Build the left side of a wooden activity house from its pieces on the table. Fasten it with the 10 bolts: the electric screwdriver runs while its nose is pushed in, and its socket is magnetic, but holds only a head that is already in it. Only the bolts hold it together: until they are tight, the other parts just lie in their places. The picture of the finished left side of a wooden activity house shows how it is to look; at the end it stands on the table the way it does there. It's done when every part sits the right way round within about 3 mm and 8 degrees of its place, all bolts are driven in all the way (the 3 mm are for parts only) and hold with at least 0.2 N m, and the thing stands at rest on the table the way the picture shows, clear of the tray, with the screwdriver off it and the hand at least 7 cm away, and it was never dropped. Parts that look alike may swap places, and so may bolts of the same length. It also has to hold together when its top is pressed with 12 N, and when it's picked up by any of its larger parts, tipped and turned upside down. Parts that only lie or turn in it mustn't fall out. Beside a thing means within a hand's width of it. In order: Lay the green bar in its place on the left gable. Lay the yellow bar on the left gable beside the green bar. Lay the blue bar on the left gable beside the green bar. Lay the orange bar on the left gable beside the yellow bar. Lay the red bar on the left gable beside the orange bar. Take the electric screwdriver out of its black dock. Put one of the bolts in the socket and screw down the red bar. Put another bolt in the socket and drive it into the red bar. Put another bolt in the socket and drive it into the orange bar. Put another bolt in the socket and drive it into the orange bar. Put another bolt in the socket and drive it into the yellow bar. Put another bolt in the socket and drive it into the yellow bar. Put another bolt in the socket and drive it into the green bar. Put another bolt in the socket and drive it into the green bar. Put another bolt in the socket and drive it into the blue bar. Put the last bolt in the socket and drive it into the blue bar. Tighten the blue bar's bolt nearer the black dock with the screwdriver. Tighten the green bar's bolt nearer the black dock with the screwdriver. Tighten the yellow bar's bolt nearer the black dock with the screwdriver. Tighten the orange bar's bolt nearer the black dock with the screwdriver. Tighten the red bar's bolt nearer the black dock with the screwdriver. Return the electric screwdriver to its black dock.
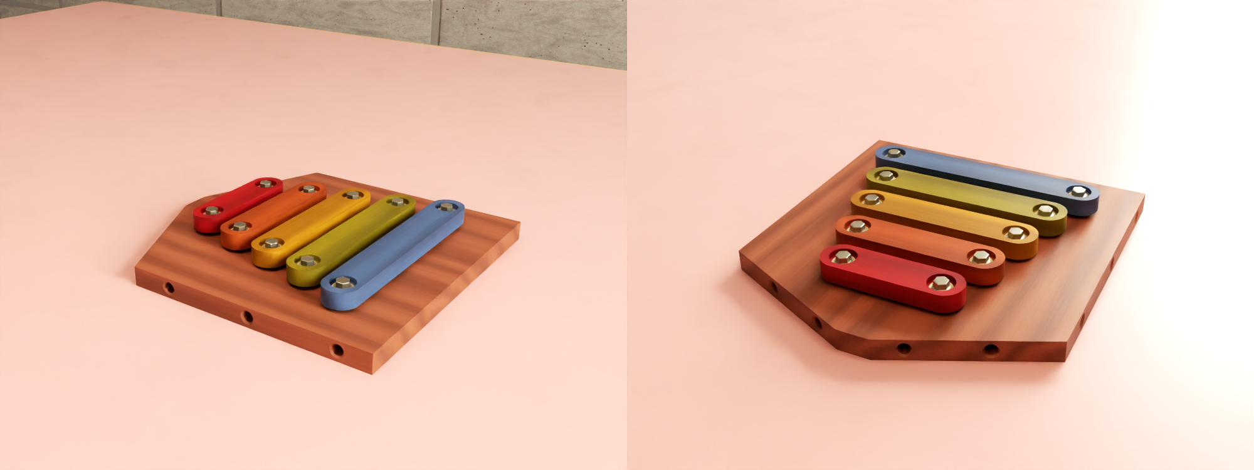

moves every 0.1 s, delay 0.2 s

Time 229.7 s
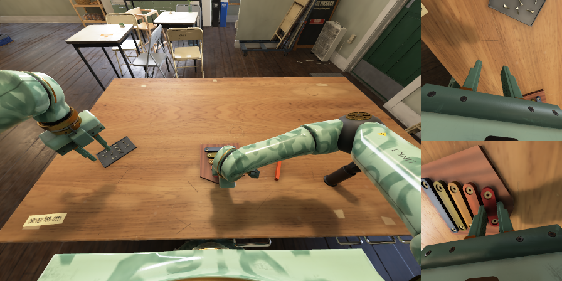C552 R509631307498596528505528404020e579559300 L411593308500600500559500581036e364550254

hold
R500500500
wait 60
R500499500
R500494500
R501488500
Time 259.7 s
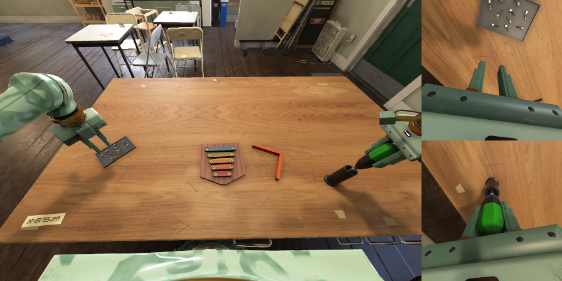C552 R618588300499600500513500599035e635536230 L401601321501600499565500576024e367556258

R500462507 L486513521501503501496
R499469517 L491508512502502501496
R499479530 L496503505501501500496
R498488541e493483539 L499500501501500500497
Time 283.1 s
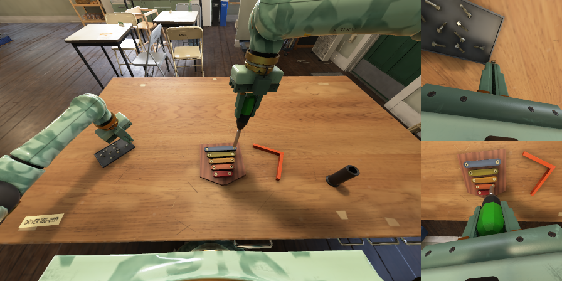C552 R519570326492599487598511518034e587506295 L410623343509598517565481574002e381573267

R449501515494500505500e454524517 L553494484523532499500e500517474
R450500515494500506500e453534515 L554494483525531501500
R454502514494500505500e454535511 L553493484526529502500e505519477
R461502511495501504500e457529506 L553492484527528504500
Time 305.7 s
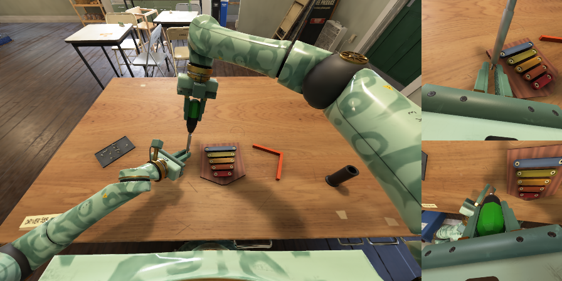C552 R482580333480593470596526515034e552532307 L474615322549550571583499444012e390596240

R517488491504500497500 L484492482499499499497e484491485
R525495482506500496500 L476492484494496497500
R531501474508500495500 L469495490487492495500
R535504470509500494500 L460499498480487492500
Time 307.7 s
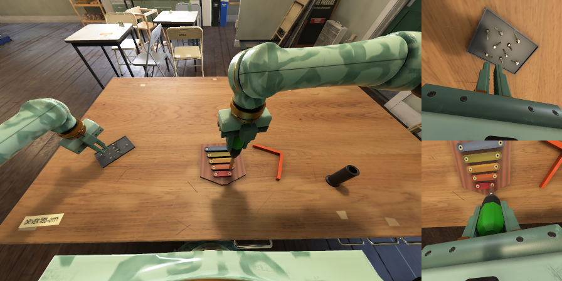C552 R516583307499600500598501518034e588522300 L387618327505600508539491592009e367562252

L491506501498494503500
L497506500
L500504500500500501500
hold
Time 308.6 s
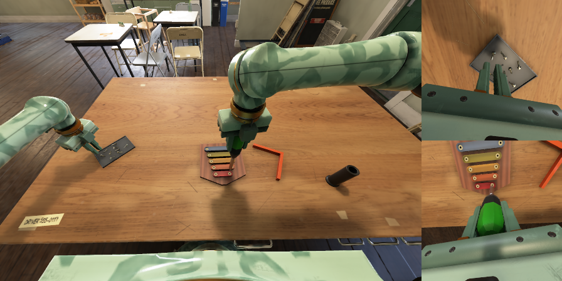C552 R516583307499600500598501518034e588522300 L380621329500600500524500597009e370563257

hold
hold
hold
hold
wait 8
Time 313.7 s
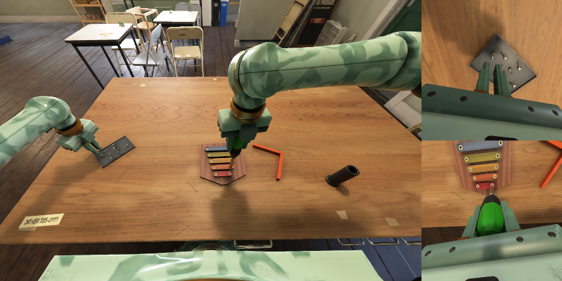C552 R516583307499600500598501518034e588522300 L380621329500600500524500597009e370563257

hold
hold
hold
hold
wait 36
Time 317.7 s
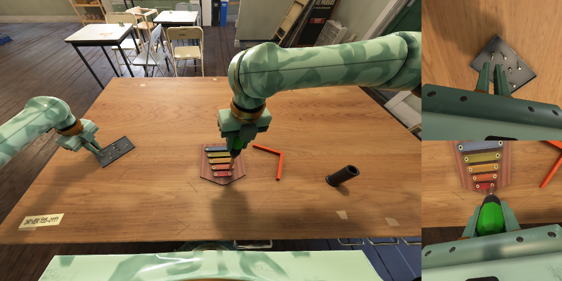C552 R516583307499600500598501518034e588522300 L380621329500600500524500597009e370563257

hold
hold
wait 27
L500499499500500500505
R500501499 L500501499500499500500
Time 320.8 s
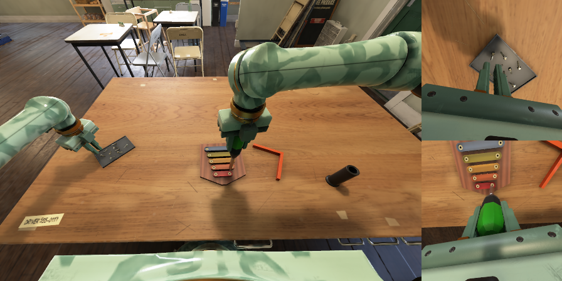C552 R516583307499600500598501518034e588522300 L380621329500600500524500597009e370563257

R501505498 L500505500500497500497
R501509498 L501510500500494500500
R501512499 L501515500500492500500
R501512499 L501515500500492500500
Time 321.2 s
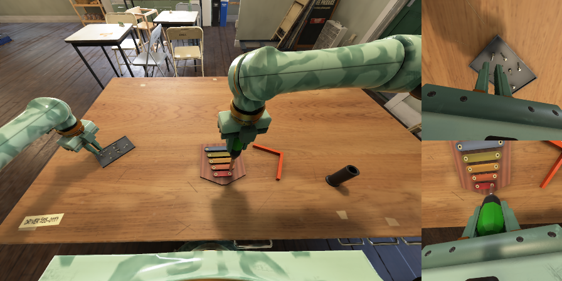C552 R516585306499600500598501518034e588523300 L380623329500600500522500598011e370564257

R500509499 L501512499500493500500
R500506499 L500506499500495500500
R500503499
hold
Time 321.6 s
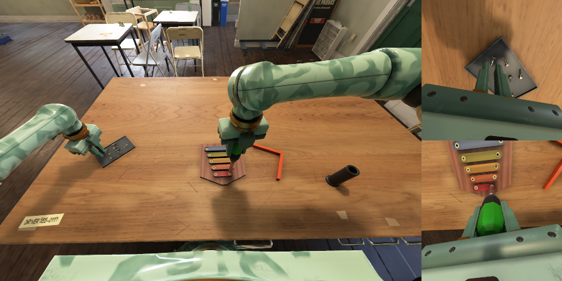C552 R516590306499600500598501518034e588526300 L380628329500600500511500599011e371566257

R500501500
L501500500
L500501500
R500501498 L500503500
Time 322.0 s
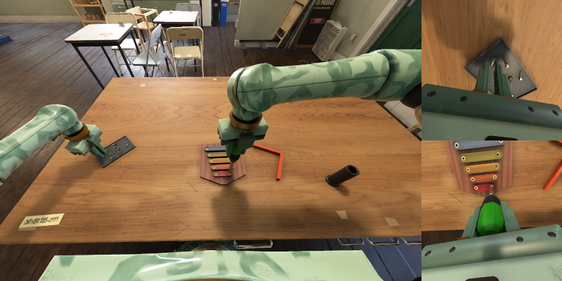C552 R516590306499600500598501518034e588527300 L380629329500600500510500600011e371566257

L500505500
R501501498 L500506500
L500507500
R501501500 L500505499
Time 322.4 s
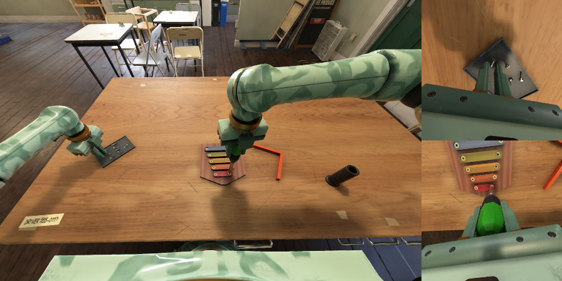C552 R516590306500600500598500518034e588527301 L380630329500600500510500599011e372567258

R501501501 L500504499
hold
R499500499
hold
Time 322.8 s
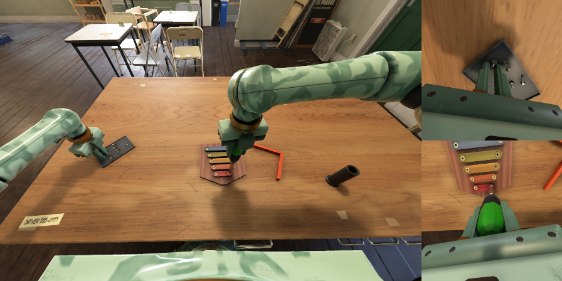C552 R516591306499600500598501518034e588527300 L380632329500600500510500600011e372568258

hold
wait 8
L500500499500500500489
hold
hold
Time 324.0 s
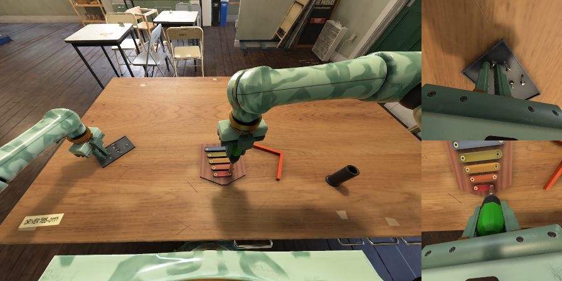C552 R516591306499600500598501518034e588528300 L380632329500600500510500600011e372568258

R501499500
hold
R500500500 L500500500
R500501500
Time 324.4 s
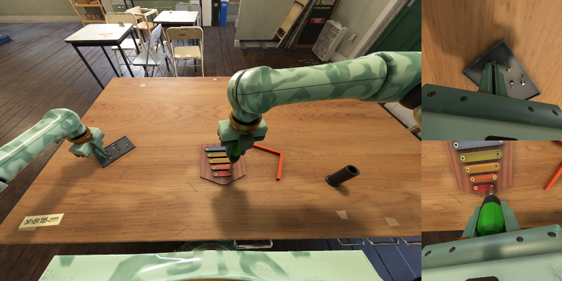C552 R516591306499600500598501518034e588528300 L380632329500600500510500600002e372568257

R501502499
R501502499
R500502499 L500499500
L500496500
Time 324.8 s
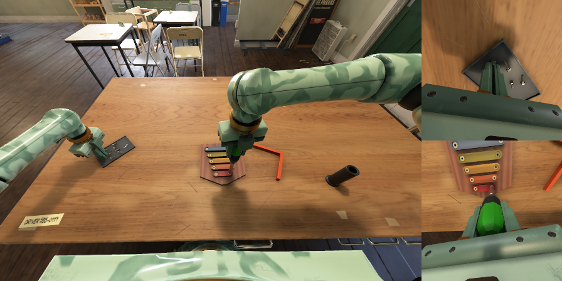C552 R516592306499600500598501518034e588528300 L380632329500600500510500600002e372568258

R500502500 L500490500
L500484500
L500483500
L500486499
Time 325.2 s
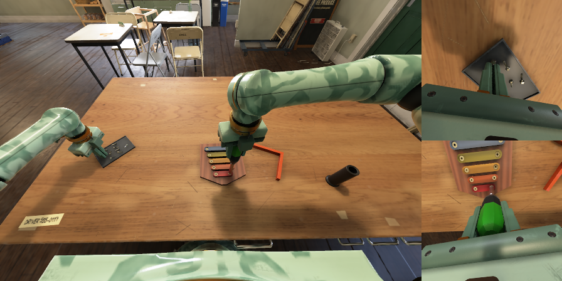C552 R516592306500600500598500518034e588528301 L380631329500600500510500600002e372567258

L500491499
hold
L500499500
hold
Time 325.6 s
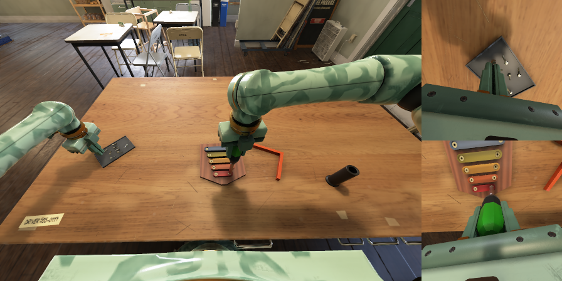C552 R516592306499600500598501518034e588529301 L380625329500600500510500600002e371565257

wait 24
R500502499 L505499499502503499500
L513499498504507498500
R500503499 L526498496506514497500
R500504500 L539497494509521496500e497505485
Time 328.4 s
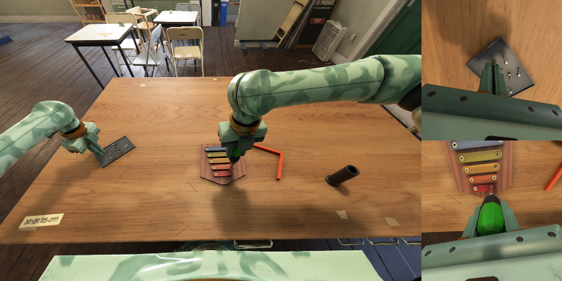C552 R516592306499600500598501518034e588529301 L381625329500600501511499599002e370565257

L547496493512525495500
R502505501 L550496492514527495500
L553496492515528496500
R501504501501500499500 L554496492515528497500
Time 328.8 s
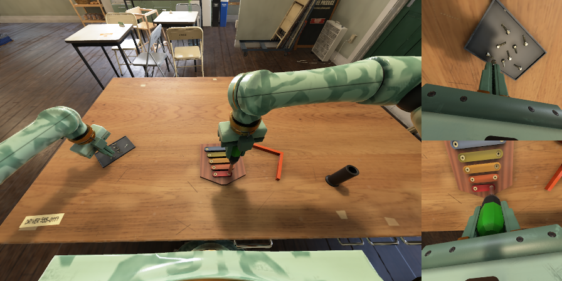C552 R516593307499600499598502518034e589529301 L395624327507599512537486592002e369567251

R501504500 L554496493516527498500
L554496493517527500500
R501504499 L553496492518526501500
R502504499 L553496492519525502500
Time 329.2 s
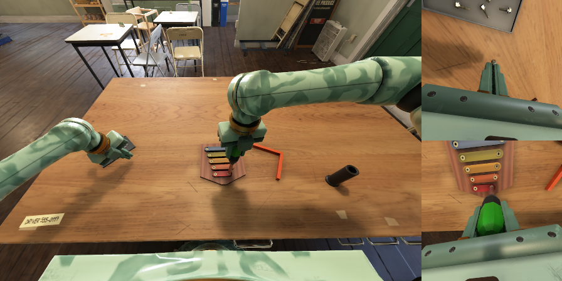C552 R516593306499600499598501518034e588529301 L417623324519594528568467566002e369569246

L553496491520525503500
R503504500 L553495491521524504500e516526495
L552494491521523505500
R503504501 L552495491522522506500
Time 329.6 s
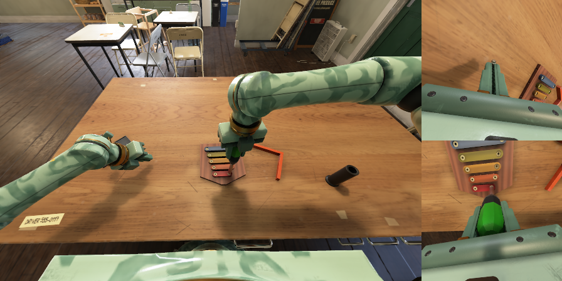C552 R516593306499600500598501519034e589529301 L439621320529585544587457526002e372576244

R502504501 L552494491523522507500
R500503501 L552494491523521508500
L552494492523519509500e530528498
R499503500 L552494492524518510500
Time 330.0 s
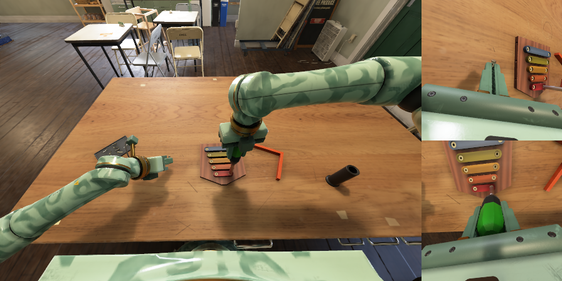C552 R517593306499600500598501518034e589529300 L460619316539572557592464483002e380587243

R499502500 L550496493523516509500
R499502499 L544500497520513508500
R499502498 L535507504514509506500
L525513510507505503500
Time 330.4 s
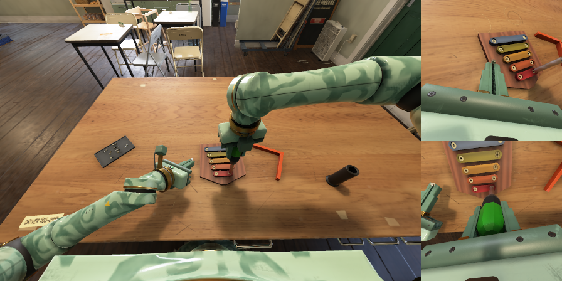C552 R516593307500600500598500518034e588529301 L482617313546557568587488451002e393598243

R500502498 L515517513503502501500
L508518512
R501502498 L504518507
R501502499 L502515504
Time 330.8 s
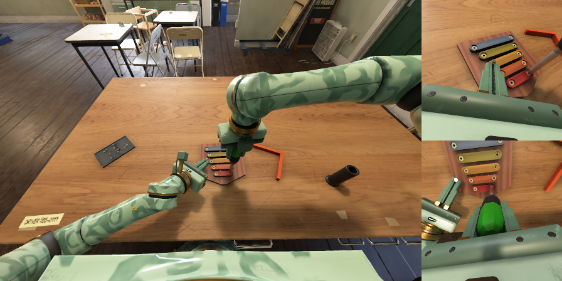C552 R516593306500600501598500518034e588529301 L494621316550550571582500443002e401602246

L500511501
R499502500 L499508500
L499505500
L499503500
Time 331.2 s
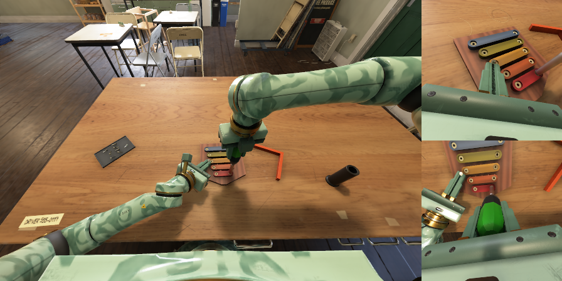C552 R517593306499600501598501518034e589529300 L495627318549550571582500443002e403603246

R500502499
hold
hold
hold
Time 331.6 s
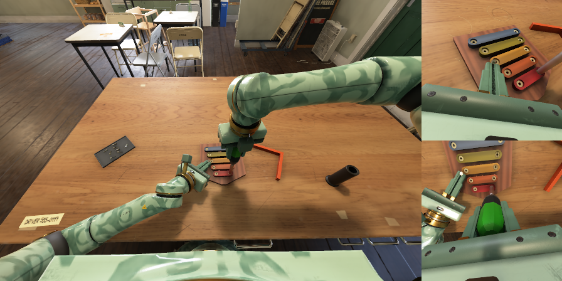C552 R516593306500600501598500518034e588529301 L495628318550549572582500443002e403603246

hold
hold
hold
hold
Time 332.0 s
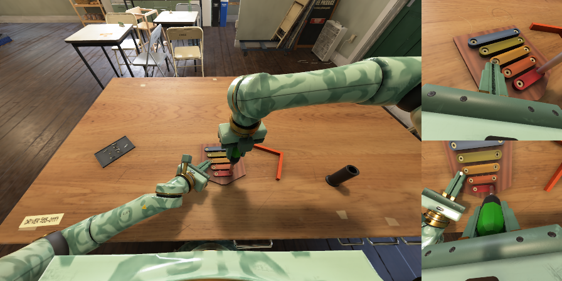C552 R516594306500600501598500518034e588529301 L495628318550549572582500443002e403603246

hold
hold
hold
hold
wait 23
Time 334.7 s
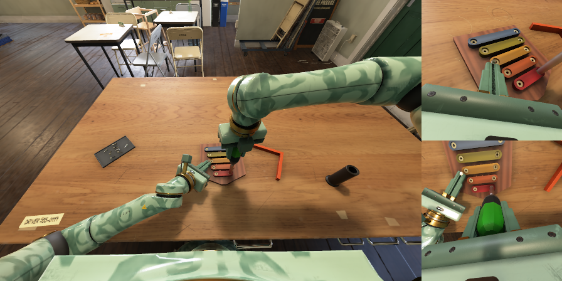C552 R516594306500600501598500518034e588529301 L495628318550549572582500443002e403603246

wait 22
R500500500
R500497500
R500493500
R500487500
R499479501
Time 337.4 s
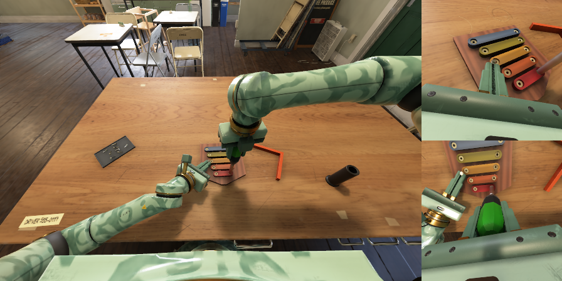C552 R516593306500600500598500518034e588529301 L495628318550549572582500443002e403603246

R495477505499500501500
R487477512496500502500 L499500499
R478479520494500503500 L497495497
R470481528493500505500 L493487494
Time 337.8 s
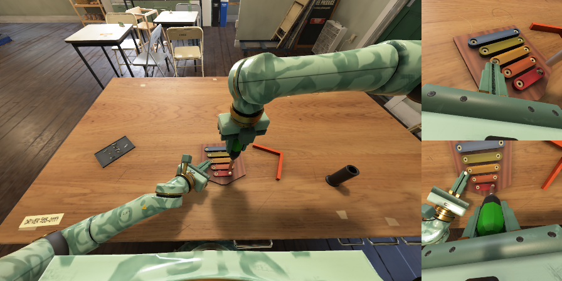C552 R515585308498600499598502518034e588524300 L495628318550549572582500443002e403603246

R466484532492500506500 L486481494
R464485533491500507500 L478479498
R463486534491500507500 L470480505e474483501
R463485534491500507500 L466483512
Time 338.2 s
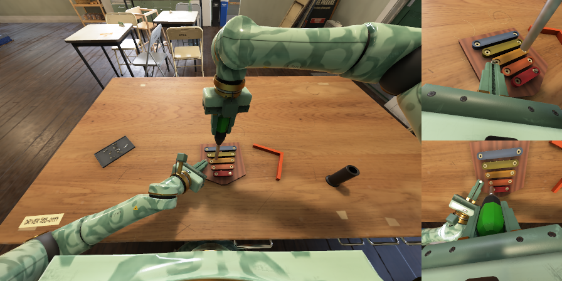C552 R503578320492599487598511518034e578523303 L491622316549550571582500443002e400601245

R466486532492500506500 L468487515
R471490526494500505500 L476491512
R478495518496500504500 L486495507
R487500509498500503500 L494497503
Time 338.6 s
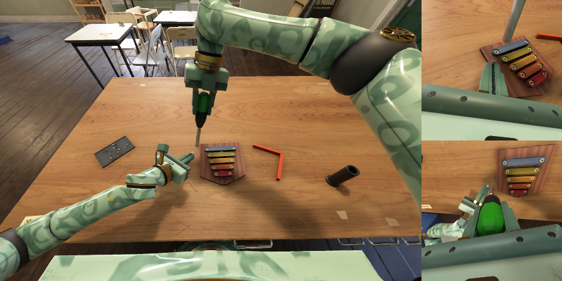C552 R488572333483595474596522516034e560524306 L478616321549550571582500443002e388593246

R494503503
R498504500
hold
hold
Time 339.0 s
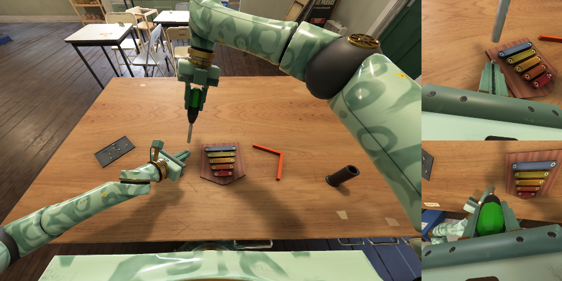C552 R483573337480593471596525515034e550526306 L475615322549550571582500443002e385590247

hold
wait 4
R500499499499500500500
hold
hold
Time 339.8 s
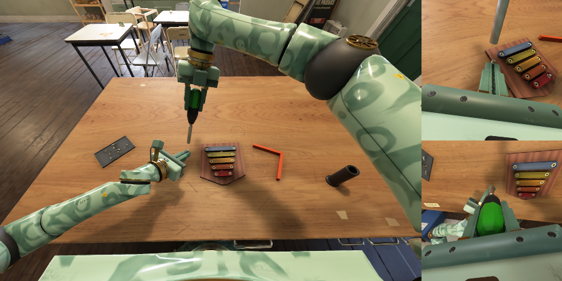C552 R483573337480593471596525515034e550527306 L475615322549550571582500443002e385590247

hold
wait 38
R501499498
R501501497
R500505495
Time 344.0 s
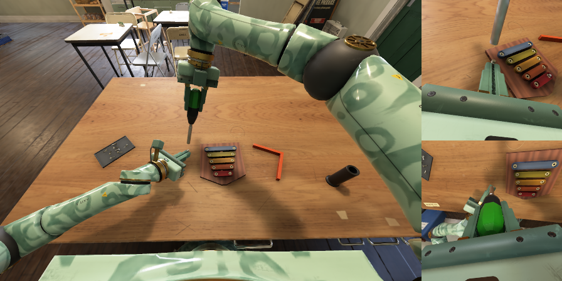C552 R483574337480593470596525515034e549527306 L475615322549550571582500443002e385590247

R499507493
R499508492
R500508493
R500507494
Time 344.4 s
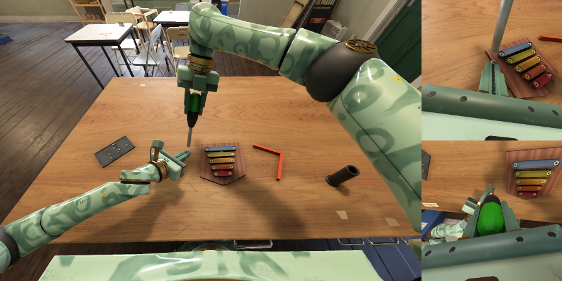C552 R483576335480593470596525515034e551528307 L475615322549550571582500443002e385590247

R499505496 L500499499
R499504497
R499504497
R499506497
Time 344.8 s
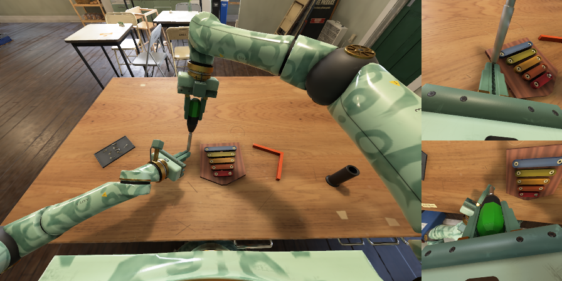C552 R482579333480593470596525515034e552530307 L475615322549550571582500443002e385590247

R499507497
R499506497
R499505497
R499504498
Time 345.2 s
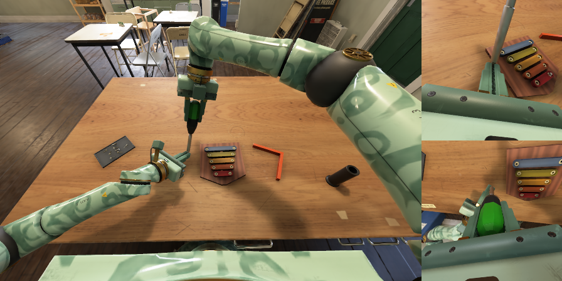C552 R482581332480593470596525515034e552531307 L475616322549551571582500443002e385590247

hold
hold
R500501498
R500499499
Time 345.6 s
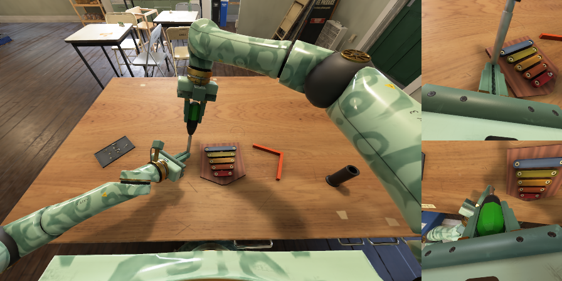C552 R482582332480593470596525515034e552532307 L475616322549551571582500443003e385590247

R500497500
R500496500
R500497499
hold
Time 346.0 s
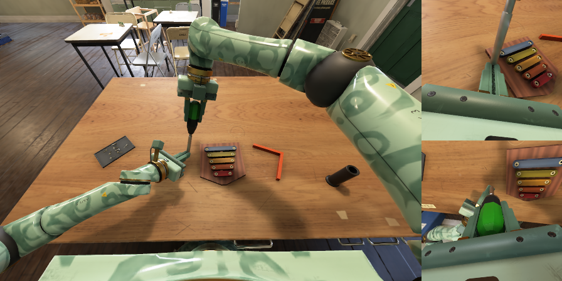C552 R482581333480593470596525515034e552531307 L475616322549550571582500443002e385590247

R500499499
hold
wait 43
L501500500500500500515
L501500500500500500510
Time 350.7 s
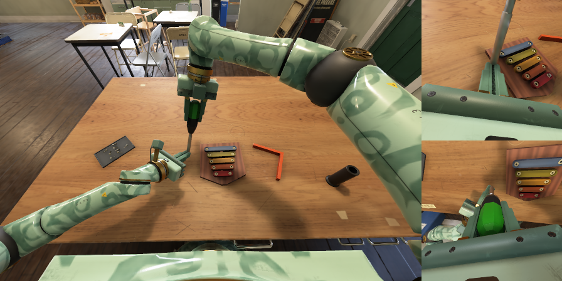C552 R482581333480593470596525515034e552531307 L475615322549550571582500443002e385590247

hold
hold
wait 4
R501496500 L500499499
R501493501
